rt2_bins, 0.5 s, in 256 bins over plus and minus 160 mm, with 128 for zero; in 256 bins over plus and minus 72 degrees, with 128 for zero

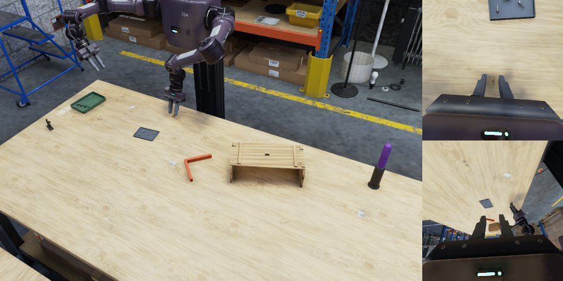R 484 -290 266, 6 64 -76, -100 9 0, 29. L 376 64 29, 34 -2 -94, -4 -100 1, 27. Base. Camera 1620 1074 1189, -64 -40 -65, -50 86 -4

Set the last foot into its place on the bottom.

0 128 128 128 128 128 128 188 126 128 118 128 128 127 194 128 128 128
